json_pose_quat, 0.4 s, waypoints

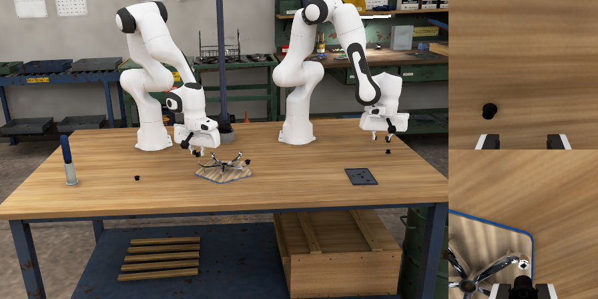R 427 -117 858, 0 0 -100, -45 -90 0, 22. L 303 689 845, 1 -9 -100, 0 -100 9, 42. Camera 2078 4 1493, -93 -1 -36, 1 100 -4
{"right": {"position": [0.427, -0.117, 0.858], "rotation": [0.000, 0.974, -0.229, -0.001], "gripper": 0.022}, "left": {"position": [0.303, 0.689, 0.845], "rotation": [0.043, 0.999, 0.001, 0.003], "gripper": 0.042}}

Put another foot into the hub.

{"right": {"gripper": 0.000}, "left": {"position": [0.282, 0.732, 0.815], "rotation": [0.002, 1.000, 0.000, 0.001]}}
